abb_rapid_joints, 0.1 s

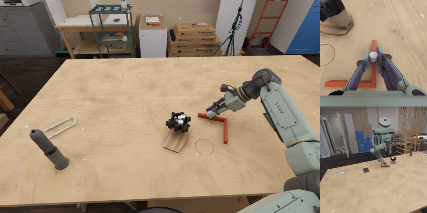R joints 78 81 -78 77 -67 89 -73, 734 -258 43, 18 56 -81, 95 -31 0, 19. Torso joints 580. Base. Camera 239 -3 554, 73 -3 -68, -4 -100 0
MoveAbsJ [78.0,81.3,-78.4,77.0,-67.1,88.8,-72.7], vmax, fine, tool0;
g_MoveTo 18.8;
Set_torso [579.8];
Set_base [0.0,0.0,0.0];

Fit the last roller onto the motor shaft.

MoveAbsJ [78.1,75.9,-75.3,71.0,-60.9,90.6,-78.4], vmax, fine, tool0;
g_MoveTo 9.5;
Set_base [0.0,-0.2,0.0];
